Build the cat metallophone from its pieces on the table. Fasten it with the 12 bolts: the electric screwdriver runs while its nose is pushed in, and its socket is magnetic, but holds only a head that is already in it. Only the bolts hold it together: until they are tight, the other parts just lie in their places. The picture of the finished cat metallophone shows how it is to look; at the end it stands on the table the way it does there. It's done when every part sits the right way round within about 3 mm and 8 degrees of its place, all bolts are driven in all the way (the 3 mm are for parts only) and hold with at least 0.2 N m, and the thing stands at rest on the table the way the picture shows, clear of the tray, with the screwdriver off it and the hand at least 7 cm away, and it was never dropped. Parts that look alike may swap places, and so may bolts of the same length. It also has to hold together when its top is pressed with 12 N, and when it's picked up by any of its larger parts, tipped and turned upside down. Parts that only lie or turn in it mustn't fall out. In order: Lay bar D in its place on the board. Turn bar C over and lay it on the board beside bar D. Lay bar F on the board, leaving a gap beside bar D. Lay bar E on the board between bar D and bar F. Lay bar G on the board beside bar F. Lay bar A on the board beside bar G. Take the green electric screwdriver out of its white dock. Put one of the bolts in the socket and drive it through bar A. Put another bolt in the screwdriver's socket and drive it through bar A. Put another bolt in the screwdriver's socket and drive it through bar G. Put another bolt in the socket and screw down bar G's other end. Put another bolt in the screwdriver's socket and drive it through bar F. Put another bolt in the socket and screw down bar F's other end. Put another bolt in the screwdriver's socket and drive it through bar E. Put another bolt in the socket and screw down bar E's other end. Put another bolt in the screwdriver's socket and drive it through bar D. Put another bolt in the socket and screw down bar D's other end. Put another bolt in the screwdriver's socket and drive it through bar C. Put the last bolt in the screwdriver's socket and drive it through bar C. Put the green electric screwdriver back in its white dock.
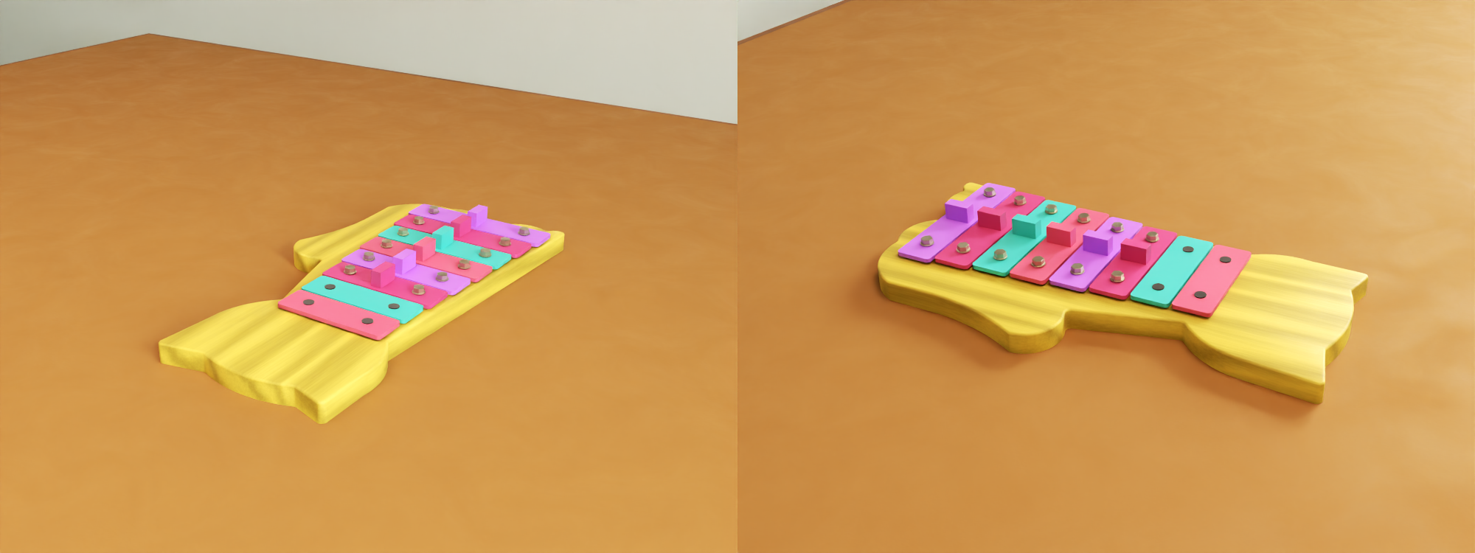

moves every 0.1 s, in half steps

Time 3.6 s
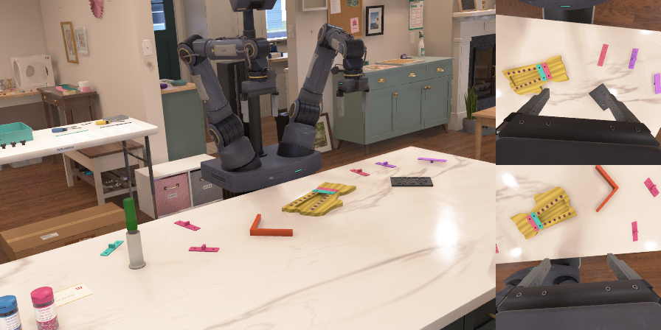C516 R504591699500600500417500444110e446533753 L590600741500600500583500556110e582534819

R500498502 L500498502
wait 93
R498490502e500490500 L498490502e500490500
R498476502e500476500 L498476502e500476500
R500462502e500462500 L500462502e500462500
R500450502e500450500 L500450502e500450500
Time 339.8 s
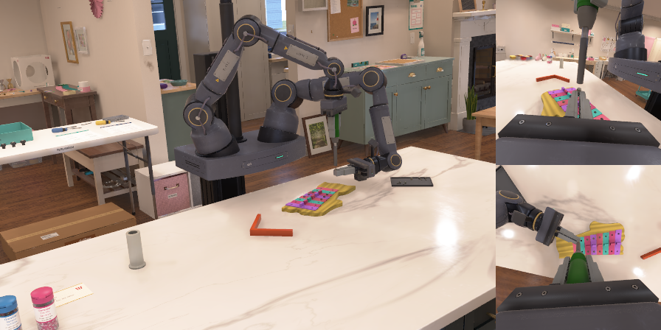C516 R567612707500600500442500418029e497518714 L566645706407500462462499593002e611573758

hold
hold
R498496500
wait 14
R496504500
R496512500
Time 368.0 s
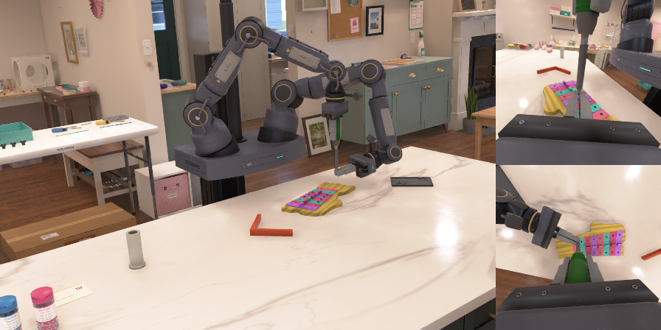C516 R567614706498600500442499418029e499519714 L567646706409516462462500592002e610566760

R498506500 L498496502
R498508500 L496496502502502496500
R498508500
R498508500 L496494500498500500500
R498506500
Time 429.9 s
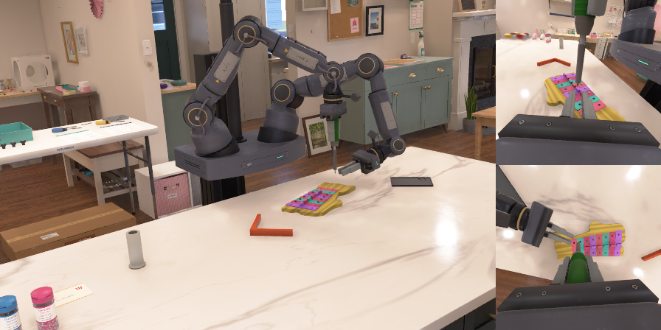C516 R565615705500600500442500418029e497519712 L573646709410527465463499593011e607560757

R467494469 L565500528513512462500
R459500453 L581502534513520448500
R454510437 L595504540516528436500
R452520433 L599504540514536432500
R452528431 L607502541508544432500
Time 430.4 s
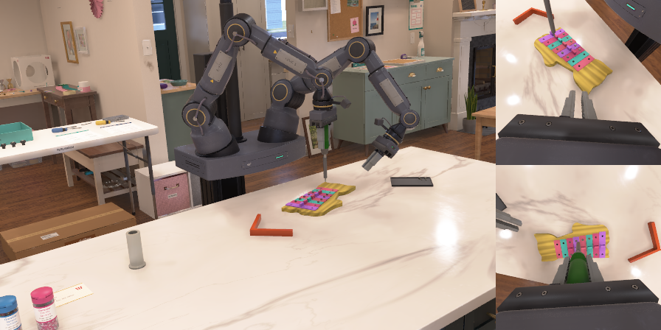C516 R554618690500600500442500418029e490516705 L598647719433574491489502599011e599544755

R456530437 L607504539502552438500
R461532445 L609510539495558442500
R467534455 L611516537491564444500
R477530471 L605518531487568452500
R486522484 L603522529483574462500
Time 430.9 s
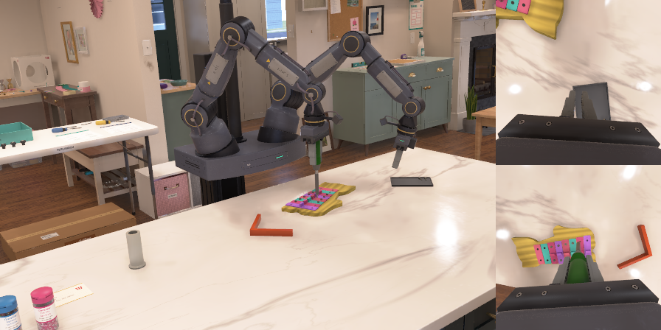C516 R546627677500600500442500418029e488518697 L628651728479597509547502588011e594538754

R494514492 L603526529481580468500
R498506500 L591530526481576476500
L575534524484568484500
L558534519488556490500
L538530513492540494500
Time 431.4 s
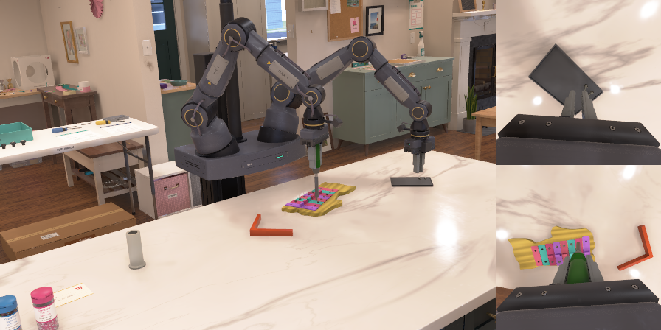C516 R546629677500600500442500418029e489519696 L650659734499600500590501544011e602544763

L520524506496522496500
L508516502500508498500
L500510502500502500500
hold
hold
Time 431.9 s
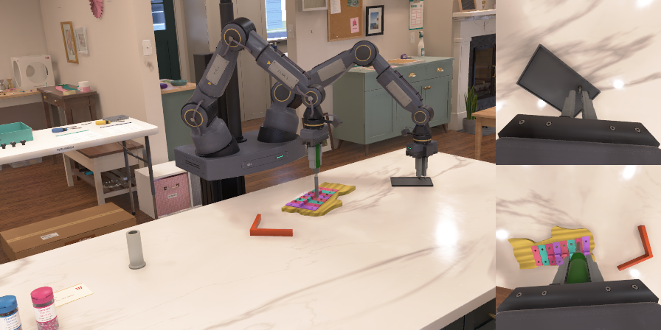C516 R546629677500600500442500418029e489519696 L652663735500600499592501538011e605548764

hold
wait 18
R496502502
R494506502
R492508502
R492508502
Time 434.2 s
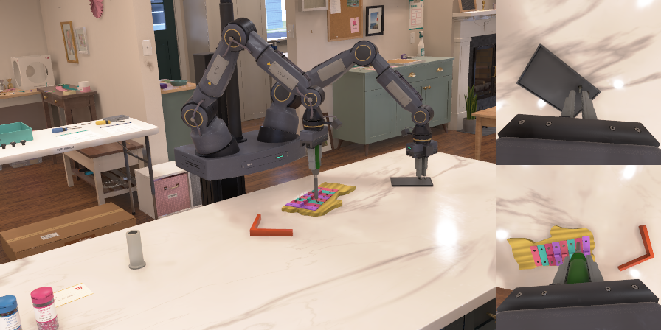C516 R545631677500600500442500418029e489520696 L652663735500600499592501538011e605548764

R492506504
R494506504
R494504502
R496504500
R496506500
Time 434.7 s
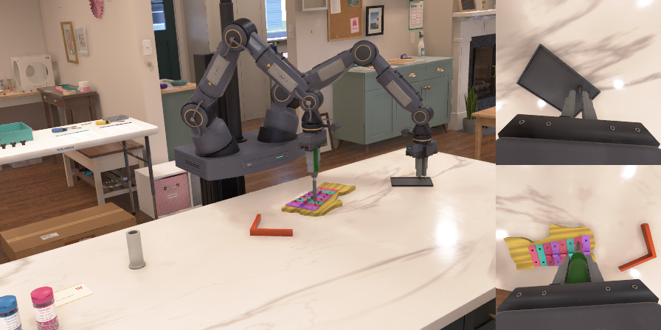C516 R544633677500600500442500418029e490520696 L652663735500600499592501538011e605548764

R498506502
R496506502
R498506500
R498506500
R498504500
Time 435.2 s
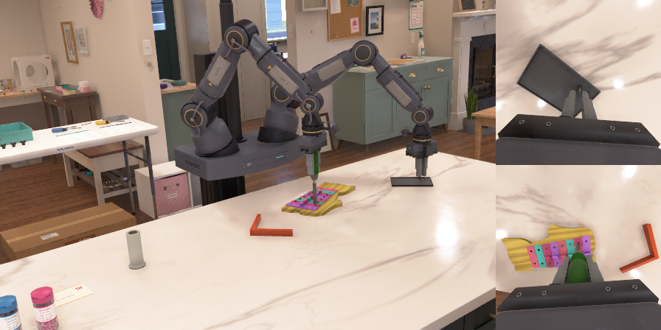C516 R544635678500600500442500418029e491521695 L652663735500600499592501538011e605548764

R496498500
hold
hold
hold
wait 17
R498500500 L496498502
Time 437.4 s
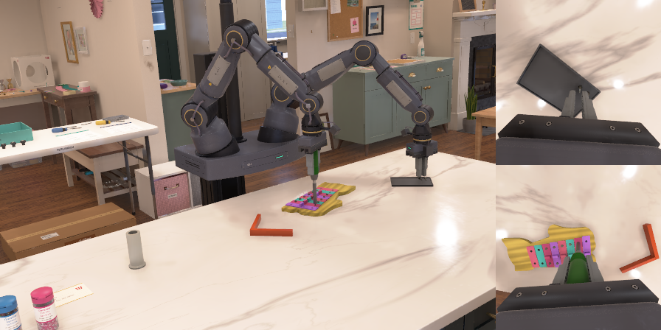C516 R544635677500600501442500418029e491521695 L652663735500600499592501538011e605548764

R498504500 L496500506
R498508500 L496502510
R498510500 L496504514
R498508500 L494504514
R498508500 L494504512
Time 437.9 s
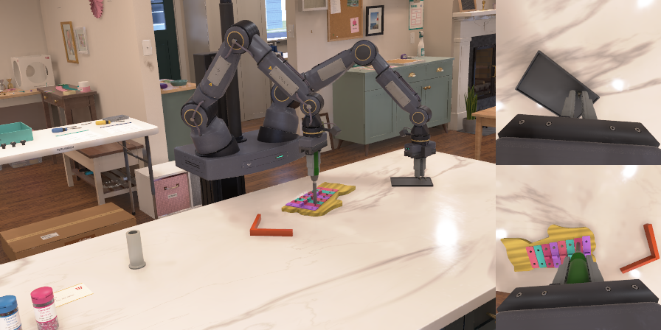C516 R544636677499600501442500418029e492522695 L651664738500600499592501538011e605548766

L496506508
L498506504
L498504500
L498502500
L498502500
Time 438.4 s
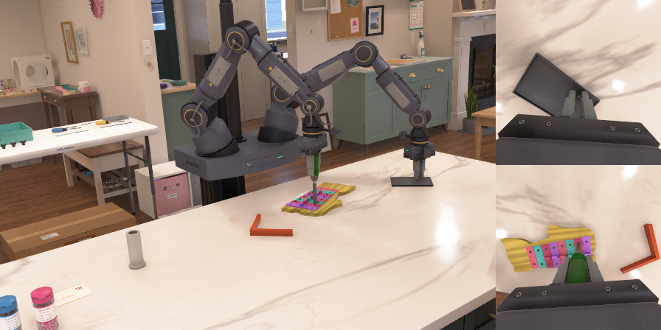C516 R544636677499600501442500418029e492522695 L651666738500600499592500538011e605549766

hold
hold
hold
hold
hold
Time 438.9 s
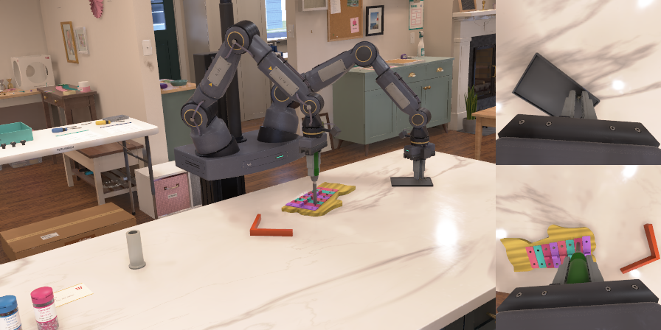C516 R544636677499600501442500418029e492522695 L651666738500600499592500538011e606549766

L498498500500500500497
R498506500
R498508500
R498508500 L498498500500500500506
R498508500 L498498500500500500508
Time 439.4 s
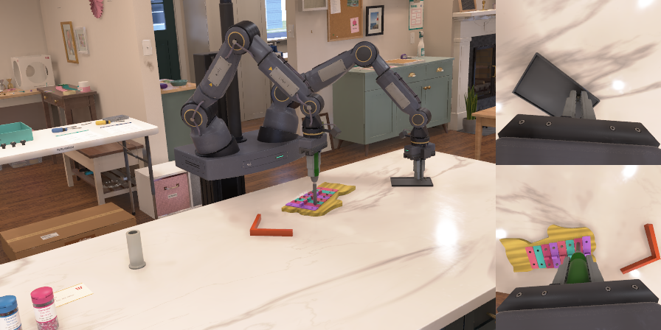C516 R545636677499600501442500418029e492522695 L651666738500600499592501538009e606549766

R496508498 L498496500
L494494500
L488494498
R498508500 L486496498
L490500500
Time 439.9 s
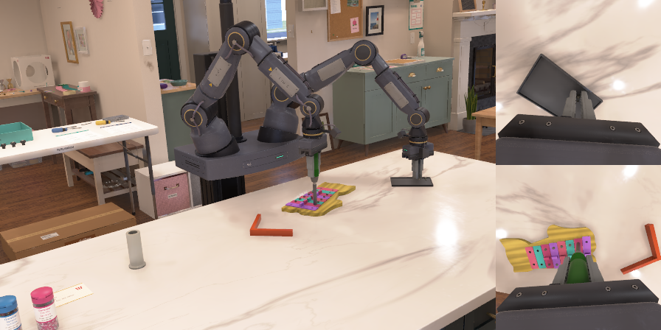C516 R544637677499600501442500418029e492522694 L649666738500600499592501538009e605548765

L494502500
hold
L498498500500500500515
hold
hold
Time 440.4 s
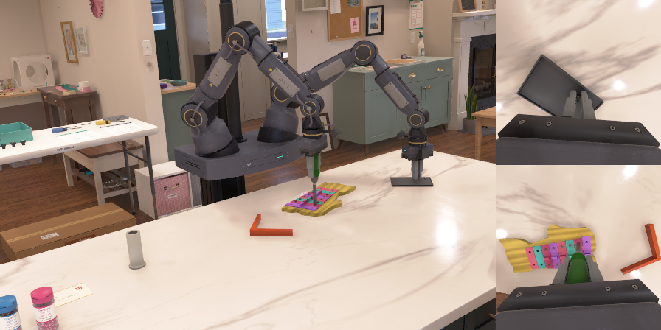C516 R544637677499600501442500418029e492522694 L649666738499600499592501538009e605548765

L498498496
L500498492500500498505
L502496490500500498488
L502496488
L502498488
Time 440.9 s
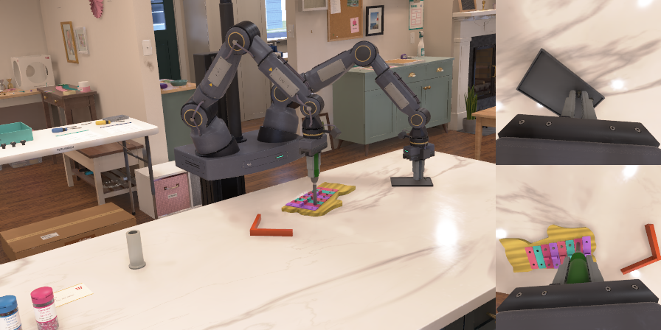C516 R544637677499600501442500418029e492522694 L650666735500600499592500538011e605548764

L502500490
L500502494
R498504500 L498504498
R496498500 L498504500
R496496500 L498502502
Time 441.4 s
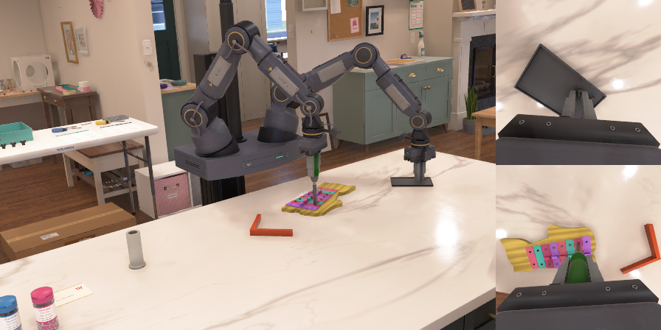C516 R544636677500600501442500418029e492522695 L650667734500600499592500538011e605550763

L498500502
hold
L498500502500500500489
hold
hold
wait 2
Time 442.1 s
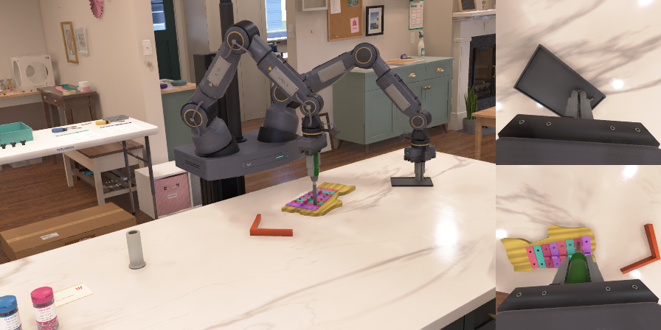C516 R544636677500600501442500418029e492522695 L650667734500600499592500538003e605550763

hold
hold
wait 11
R498500500 L498496500
R498498500 L496488500
R498490500 L494478498500498500500
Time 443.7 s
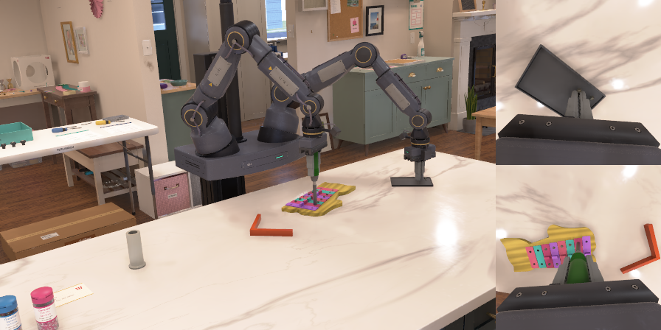C516 R544636677499600501442500418029e492522695 L650666734500600499592500539002e605549763

R498480500 L490468498500492500500
R498474502 L478464495502482502500
R498476504 L460462489506468504500
R502476508 L438470484512452510500
R510472514 L421478478516438514500
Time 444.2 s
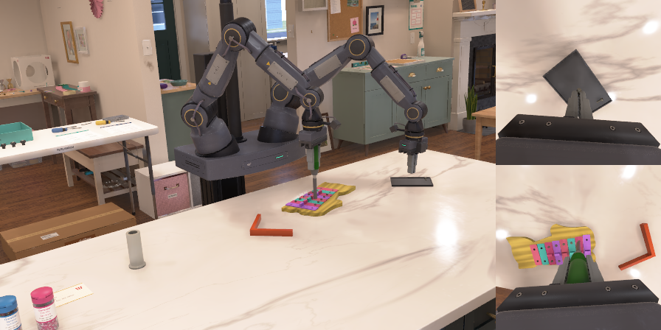C516 R545630678500600500442500418029e489519696 L640658731494600505576502565002e599542760

R517466524 L409486476519430520500
R523462533 L401490476521430529500
R529458539 L395490473519432536500
R531456545 L393488469517436544500
R535454549 L389488465513438552500
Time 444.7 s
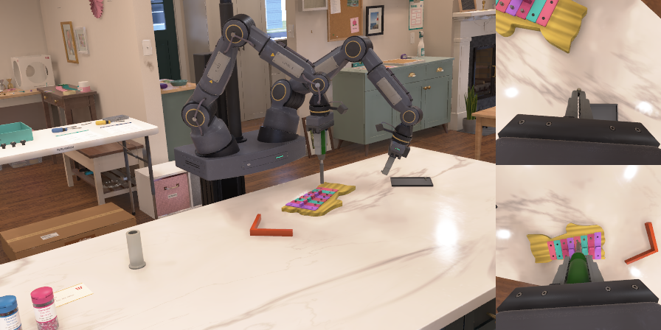C516 R553619689500600500442500418029e489517702 L612655723457590508521502598002e595542751

R535454551 L389486465509444558500
R535458551 L393482465502450562500
R535460553 L395478461496454566500
R533466549 L395476457490458572500
R527478539 L397474455484464574500
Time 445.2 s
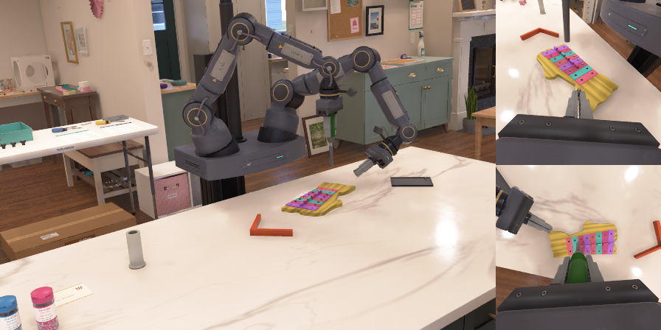C516 R563609702500600500442500418029e492516710 L583650713415548480477500597002e603553754

R519490528 L407476460482472570500
R513496520 L419476466480478562500
R510502514 L439480476483484550500
R504508510 L460486487487490534500
R500510506 L476492493492496518500
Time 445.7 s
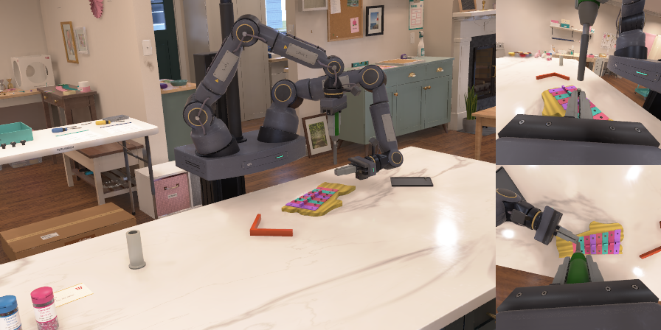C516 R567610706500600500442500418029e496517712 L567645706407502462462499593002e610571758

R498508502 L488496498496498506500
R498504500
L498500502500500500500
hold
R496498500 L498498500
hold
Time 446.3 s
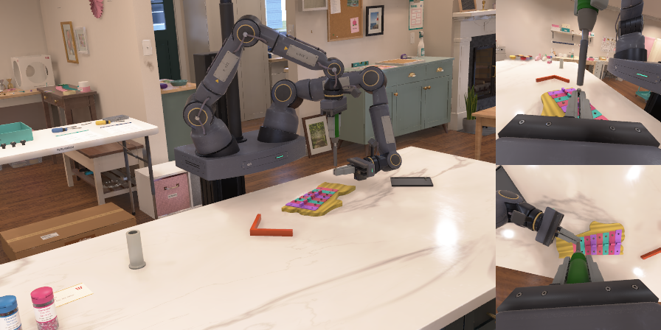C516 R567612706500600500442500418029e496518712 L566645706407500462462499593002e611572758

R498498500
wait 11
R496500500
R496506500
R496510498
R496510498
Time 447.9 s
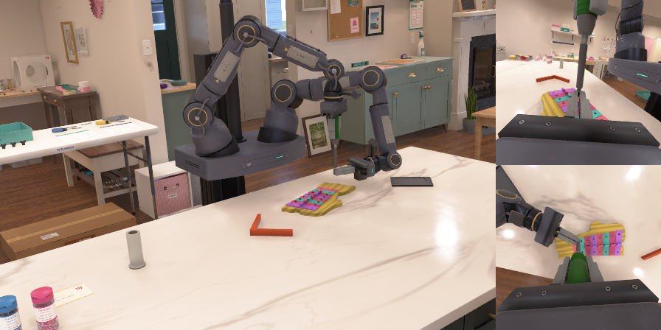C516 R567613706500600500442500418029e497518712 L566645706407500462462499593002e611572758

hold
R500502502
hold
R502502504
hold
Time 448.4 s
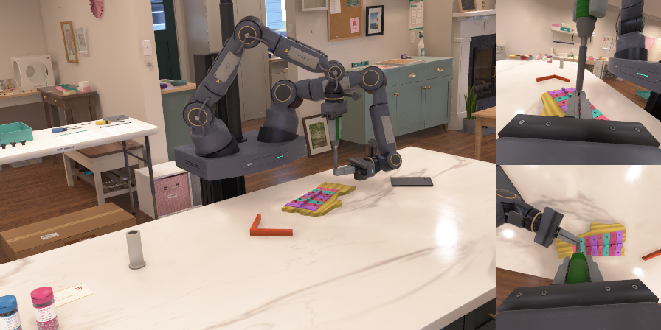C516 R567614706499600500442500418029e498519712 L566645706407501462462499593002e611572758

R502500502
L498496500502500496500
R500502502 L498498502506500484500
R498502502 L498498502509500476500
R498502500 L498496500509500476500
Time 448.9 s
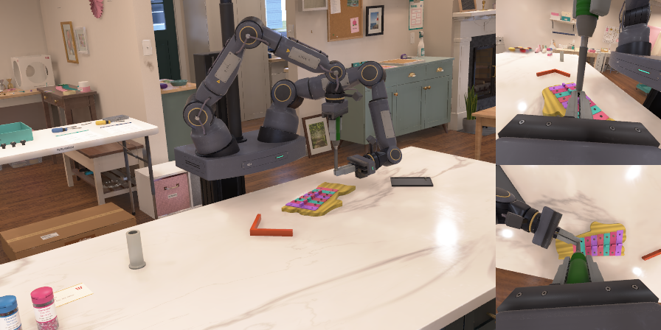C516 R567614707499600500442499418029e498519712 L567645706408512462462499592002e609566758

R496504500 L500496500506500482500
R496504500 L498496502504500490500
R496506500
R498506500
R498506500
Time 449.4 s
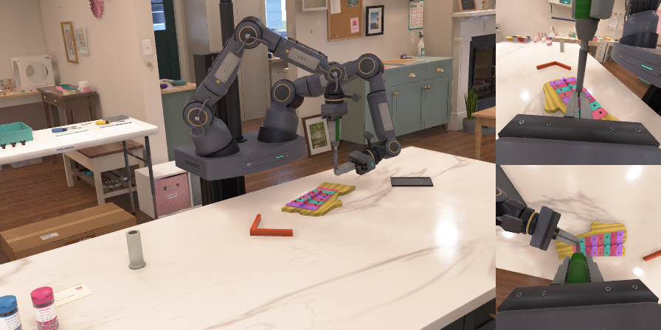C516 R567615706499600501442500418029e498519712 L567645706410522463462499592003e608560758

R498506500
R498504500
R498498500
hold
R498500500 L498496500
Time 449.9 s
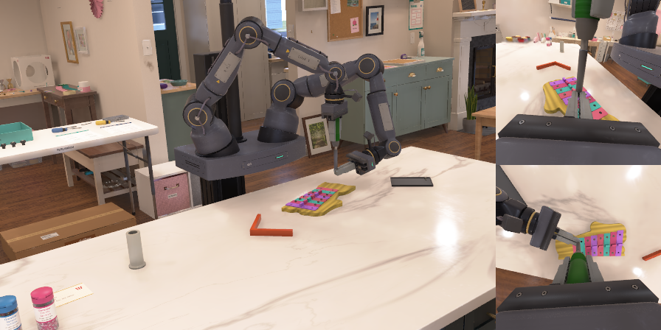C516 R567615706499600500442500418029e498519712 L567645706410522463462499592002e608560758

hold
hold
hold
hold
hold
hold
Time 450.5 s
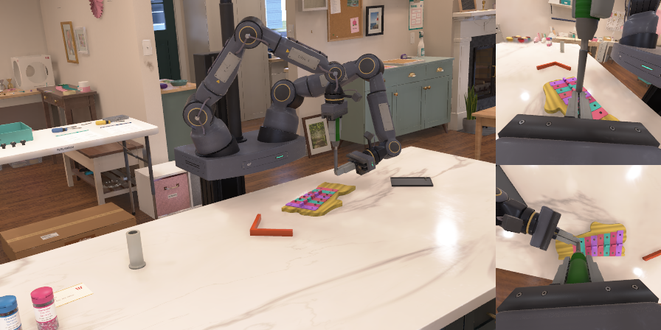C516 R567615706499600500442500418029e498519712 L567645706410521463462499592001e608561758

hold
hold
hold
hold
L496496500500500500515
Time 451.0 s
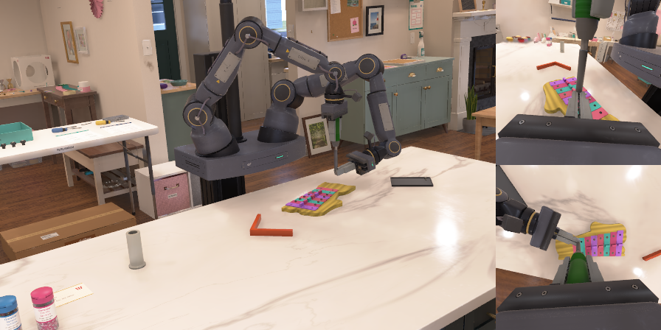C516 R567615706499600500442500418029e498519712 L567645706410521463462499592001e608561758

L496496500500500500511
hold
hold
L500498502
R496496500 L504500504
